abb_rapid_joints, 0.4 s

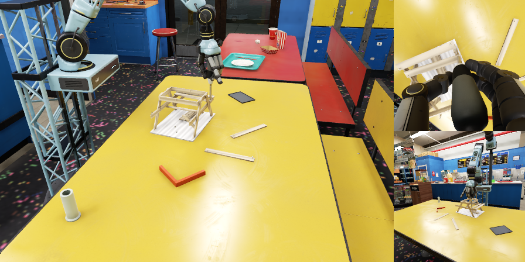R joints -21 28 -16 109 9 42 41, 682 82 239, 5 -3 -100, 76 -65 5, 24, tips 0 -21 175, 30 19 177, 0 27 178, -30 107 171. Torso joints 510. Base. Camera 826 -1326 729, -12 86 -49, 99 14 -1
MoveAbsJ [-21.5,27.7,-16.5,109.1,8.5,41.9,40.9], vmax, fine, tool0;
g_MoveTo 24.0;
Set_thumb [0.0,-20.7,175.4];
Set_index [30.3,19.3,177.2];
Set_middle [0.0,26.6,178.0];
Set_ring [-30.3,107.5,170.7];
Set_torso [510.2];
Set_base [0.0,0.0,0.0];

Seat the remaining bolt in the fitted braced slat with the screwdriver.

MoveAbsJ [-17.6,27.0,-12.4,109.4,7.0,41.0,27.5], vmax, fine, tool0;
g_MoveTo 9.1;
Set_thumb [0.0,3.3,164.4];
Set_index [30.3,0.2,170.0];
Set_middle [0.0,5.6,170.6];
Set_ring [-30.3,107.7,170.6];
